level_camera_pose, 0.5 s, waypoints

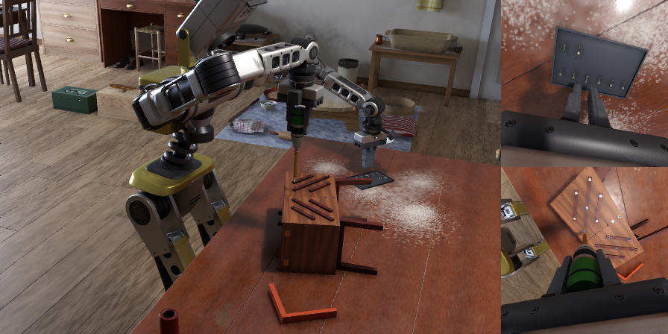R 140 549 1467, 0 100 0, 86 0 -50, 37. L 432 836 1888, 0 100 0, -86 0 -51, 12. Base. Camera 885, 1 41 91, 100 -2 0
R535637617500600500586500450037 L608709722500600500414500449012 B500500500

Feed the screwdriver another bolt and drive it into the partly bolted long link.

R535639617500600500586500450000
